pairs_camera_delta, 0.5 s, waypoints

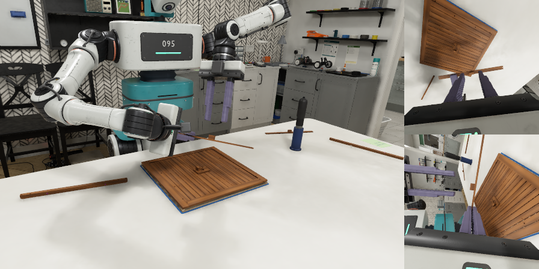R -38 4 838, 39 11 91, -20 98 -3, 3. L 42 -51 824, -12 99 -1, 91 11 -41, 42. Base. Camera 457, 3 -94 -35

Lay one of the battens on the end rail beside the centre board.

R: position x=+6 y=+0 z=+5 rotation rx=+1.2 ry=+0.1 rz=-4.9 grip=-3 | L: position x=+0 y=+0 z=+0 rotation rx=+0.0 ry=+0.0 rz=+0.1
